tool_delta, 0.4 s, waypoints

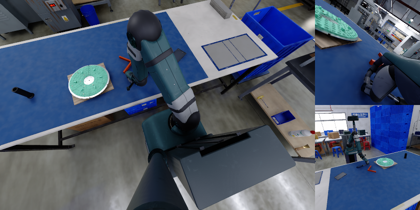R -225 715 488, -26 96 13, -52 -25 82, 0, tips 17 41 106, 19 53 107, 6 45 62. Base. Camera 716, 0 93 36, 100 0 0

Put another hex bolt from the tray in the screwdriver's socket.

R498500501505500501500t501507496i501495498m500499501 B500500500
